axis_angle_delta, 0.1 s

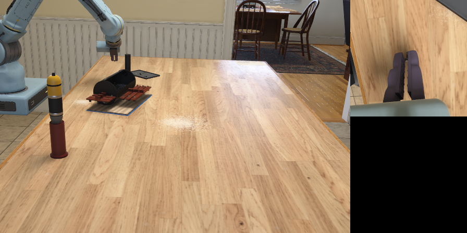R 498 173 104, -5 54 -84, 100 10 0, 6. Base. Camera 844 -1648 488, -3 94 -34, 100 4 3

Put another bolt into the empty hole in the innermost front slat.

position: -1.9 -3.7 0.6; rotation: -0.33 -0.04 0.94 16.5; gripper: 0.4
